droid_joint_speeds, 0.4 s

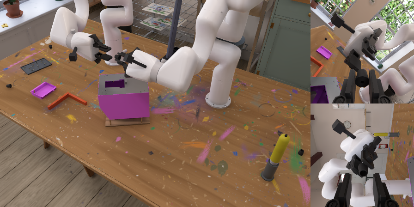R joints 42 -10 -33 141 92 80 -43, 428 -45 336, 0 100 0, 0 0 -100, 32. L joints 4 -8 3 141 95 85 -88, 425 42 336, 0 -100 0, -70 0 71, 19. Camera 1132 648 928, -63 -41 -66, -55 84 1

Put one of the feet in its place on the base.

[0.01, -0.01, 0.01, 0.01, 0.01, -0.02, 0.00, 0.64, 0.00, -0.01, 0.00, 0.01, 0.00, 0.00, 0.00, 1.00]
